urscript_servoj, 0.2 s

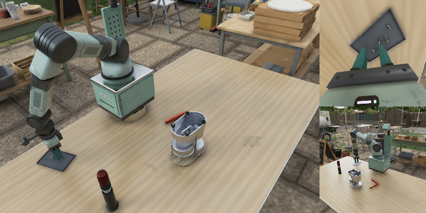R joints 66 57 -27 115 65 25 133, 15 -447 42, 0 0 -100, -99 13 0, 36. Camera 862 -647 848, -54 57 -62, 75 66 -5
servoj([1.1457, 0.9927, -0.4727, 2.0108, 1.1358, 0.4386, 2.3290])
rq_move(157)

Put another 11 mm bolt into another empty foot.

servoj([1.1602, 1.0068, -0.4534, 2.0017, 1.1426, 0.4235, 2.2917])
rq_move(214)
